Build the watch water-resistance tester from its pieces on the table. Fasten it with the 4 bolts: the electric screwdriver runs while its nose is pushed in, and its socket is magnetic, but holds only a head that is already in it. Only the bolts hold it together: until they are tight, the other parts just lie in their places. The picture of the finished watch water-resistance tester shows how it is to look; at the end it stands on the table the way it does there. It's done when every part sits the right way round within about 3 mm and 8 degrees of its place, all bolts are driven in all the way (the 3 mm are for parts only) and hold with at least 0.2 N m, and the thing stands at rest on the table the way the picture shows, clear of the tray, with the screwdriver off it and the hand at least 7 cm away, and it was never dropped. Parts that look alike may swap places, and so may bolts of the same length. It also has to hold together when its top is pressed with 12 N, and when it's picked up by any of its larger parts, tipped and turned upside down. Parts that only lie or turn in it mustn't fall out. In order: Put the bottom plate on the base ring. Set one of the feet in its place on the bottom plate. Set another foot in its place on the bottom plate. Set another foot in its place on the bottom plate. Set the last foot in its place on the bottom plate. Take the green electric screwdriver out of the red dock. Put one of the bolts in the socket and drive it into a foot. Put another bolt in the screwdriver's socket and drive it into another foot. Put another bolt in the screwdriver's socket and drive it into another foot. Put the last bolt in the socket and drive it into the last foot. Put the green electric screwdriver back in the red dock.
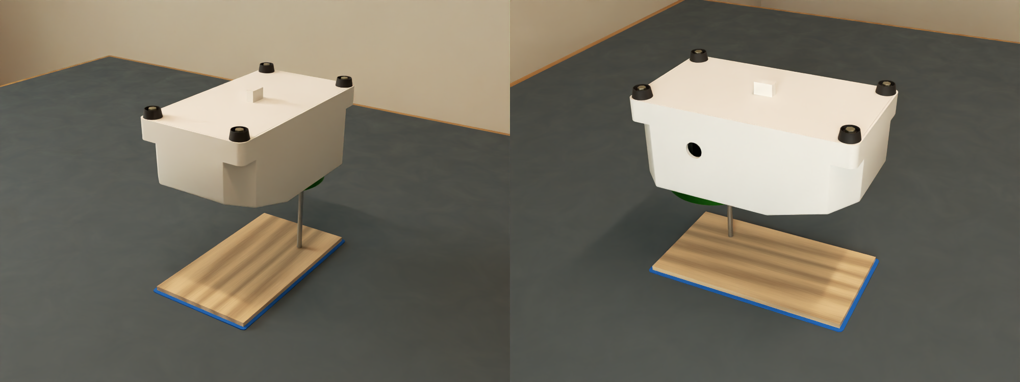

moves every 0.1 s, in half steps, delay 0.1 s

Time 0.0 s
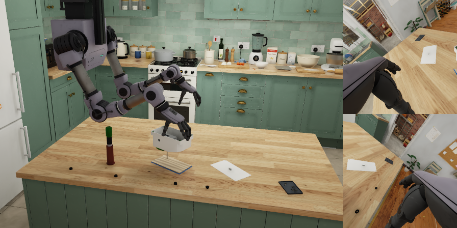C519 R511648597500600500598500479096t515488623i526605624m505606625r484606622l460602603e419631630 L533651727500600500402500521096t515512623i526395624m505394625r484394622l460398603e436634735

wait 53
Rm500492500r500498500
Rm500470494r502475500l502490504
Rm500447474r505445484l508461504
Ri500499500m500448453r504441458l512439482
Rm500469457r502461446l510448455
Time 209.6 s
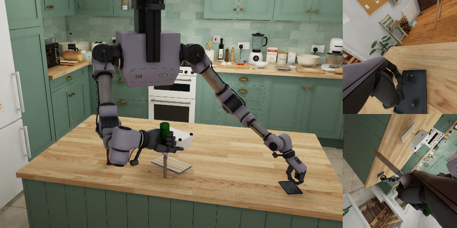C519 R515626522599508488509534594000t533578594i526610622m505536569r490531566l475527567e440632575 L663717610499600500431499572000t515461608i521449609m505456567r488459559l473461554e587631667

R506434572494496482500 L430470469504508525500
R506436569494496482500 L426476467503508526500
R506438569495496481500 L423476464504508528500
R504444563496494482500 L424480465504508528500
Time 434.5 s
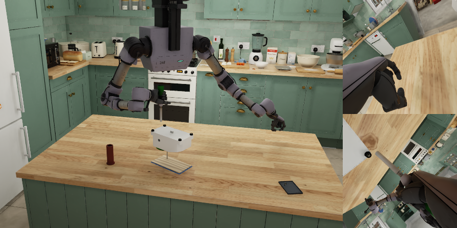C519 R506636695598513513483532593000t533578594i526610622m505537567r489532564l475527565e414643720 L686709760500600500411500455010t516471608i523435610m505457574r489460566l473462560e599634793

R545446441501502502500i500501499m501507492r500509490l499510480
R549444433i500500501m501507492r500509490l499510480
R551454432498504501500i500499501m501507491r500510490l499510480
R551466429i500500501m501507491r500510490l499510480
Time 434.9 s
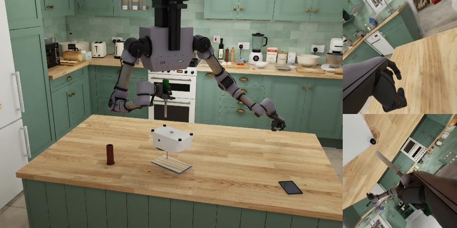C519 R515624682598514512484531594000t533578594i526610621m505537567r489532564l475527565e434649702 L686709760500600500411500455010t516471608i523435610m505457574r489460566l473462560e599634793

R551482429500504500500m501507492r500510490l499510480
R552496424i500501499m501507492r500510490l499510480
R555508421498504501500m501507492r500510490l499510480
R558514421498504501500m501507492r500510490l499510480
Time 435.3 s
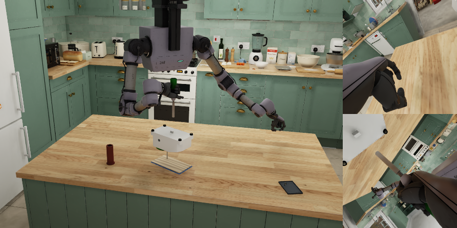C519 R525621669599513511486531594000t533578594i526610622m505537566r489532564l475527565e446648693 L687709760500600500411500455010t516471608i523435610m505457574r489460566l473462560e599634793

R559516423498504501500m501507492r500510490l499510480
R559516423498504501500m501507492r500510490l499510480
R558516421498506501500m501507492r500509490l499510480
R556516423m501507492r500509490l499510480
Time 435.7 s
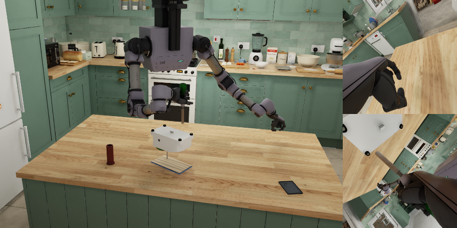C519 R539625650599513509487532594000t533578594i527611621m505537566r489532564l475527565e462643681 L687709760500600500411500455010t516471608i523435610m505457574r489460566l473462560e599634793

R556520420500506503500i500499501m501507492r500510490l499510480
R558520421m501507492r500510490l499510480
R556520425m501507492r500510490l499510480
R552518431498504501500m501507492r500509490l499510480
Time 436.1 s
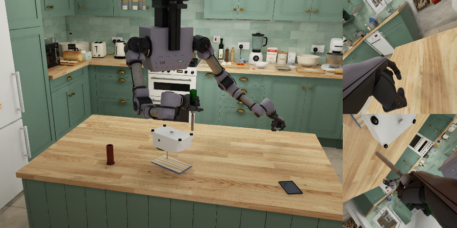C519 R549628636599513507489532594000t533578594i526610621m505537566r489532564l475527565e469637673 L686709760500600500411500455010t516471608i523435610m505457574r489460566l473462560e599634793

R541514445498506501500m501507492r500509490l499510480
R527510463m501507492r500510490l499510480
R512508480m501507492r500510490l499510480
Rm501507492r500510490l499510480
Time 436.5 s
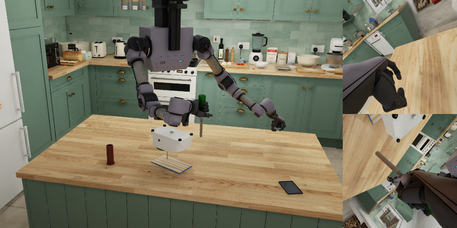C519 R558631625599513505491532594000t533578594i526610622m505537566r489532564l475527565e476630665 L687709760500600500411500455010t516471608i523435610m505457574r489460566l473462560e599634793

Ri500501499m501507492r500509490l499510480
Rm501507492r500509490l499510480
Rm501507492r500510490l499510480
Rm501507492r500510490l499510480 B501499499
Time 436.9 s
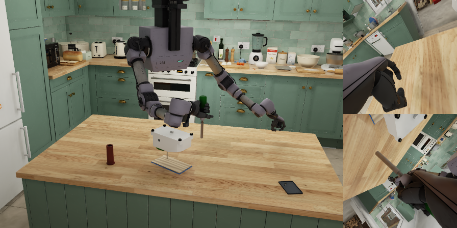C519 R559632624599513504492532594000t533578594i526610621m505537566r489532564l475527565e476629664 L686709760500600500411500455010t516471608i523435610m505457574r489460566l473462560e599634793

Rm501507492r500510490l499510480 B507494494
Rm501507492r500509490l499510480 B517485483
Ri500499501m501507492r500509490l499510480 B529474472
Rm501507492r500510490l499510480 B537465464
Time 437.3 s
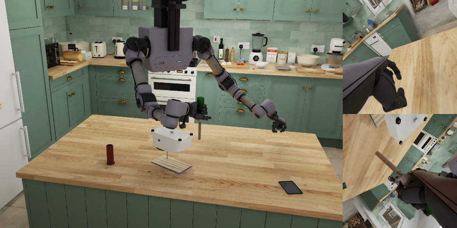C519 R553632617599513501495532595000t533578594i527611621m505537566r489532564l475527565e473629661 L686709750500600500409500458010t516471608i523435610m505457574r489460566l473462560e599634787

Rm501507492r500510490l499510480 B541462461
Rm501507492r500510490l499510480 B539464463
Rm501507492r500509490l499510480 B534469468
Rm501507492r500509490l499510480 B523479478
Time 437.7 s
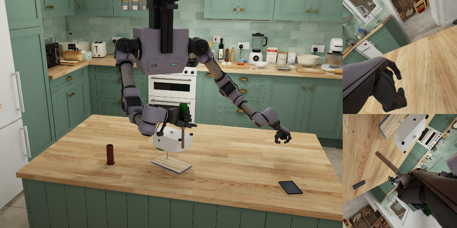C519 R531632588599513490505532594000t533578594i526610622m505537566r489532564l475527565e457629643 L677709706500600500405500468010t516471608i523435610m505457574r489460566l473462560e596634754

Rm501507492r500510490l499510480 B511490489
Rm501507492r500510490l499510480 B508496493
Rm501507492r500510490l499510480 B518494486
Rm501507492r500509490l499510480 B534487474
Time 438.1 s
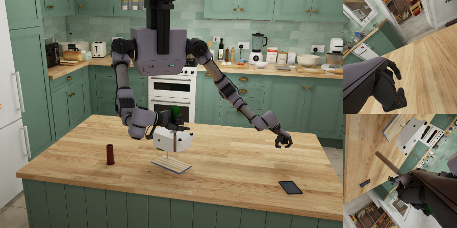C519 R524632581598513487508532594000t533578594i526610622m505537566r489532564l475527565e450629635 L674709693500600501404500472010t516471608i523435610m505457574r489460566l473462560e594634741

Ri500500499m501507492r500509490l499510480 B547481465
Rm501507492r500510490l499510480 B552478461
Ri500501499m501507492r500510490l499510480 B551479462
Ri500500501m501507493r500510490l499510480 B544482467
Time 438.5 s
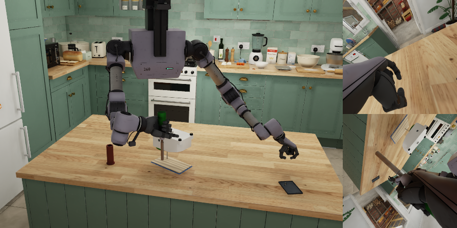C519 R507632556596513477518532593000t533578594i526609621m505537566r489532564l475527565e441629621 L668709652500600500402500482010t516471608i523435610m505457574r489460566l473462560e594634713

Ri500501500m501507493r500509490l499510480 B531487476
Rm501507492r500509490l499510480 B515493488
Rm501507492r500509490l499510480
Rm501507492r500510490l499510480
